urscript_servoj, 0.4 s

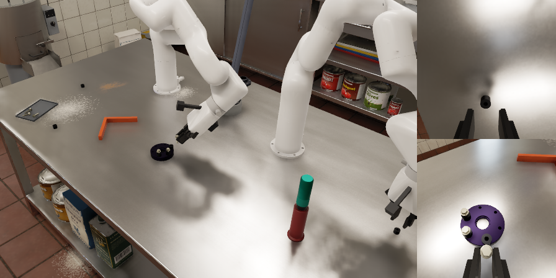R joints 39 36 40 109 -61 83 150, 331 66 69, 55 -46 -70, -64 -76 0, 13. L joints 61 -18 -136 129 -20 39 -71, 179 778 68, 0 0 -100, -18 -98 0, 29. Camera 1080 887 861, -59 -55 -59, -68 73 0
servoj([0.6852, 0.6314, 0.6897, 1.9079, -1.0728, 1.4505, 2.6198]) # right
rq_move(217) # right
servoj([1.0698, -0.3188, -2.3794, 2.2534, -0.3463, 0.6827, -1.2402]) # left
rq_move(172) # left

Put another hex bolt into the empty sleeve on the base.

servoj([0.6733, 0.6257, 0.6847, 1.9199, -1.0793, 1.4372, 2.6161]) # right
rq_move(255) # right
servoj([1.0683, -0.3194, -2.3785, 2.2532, -0.3462, 0.6830, -1.2397]) # left
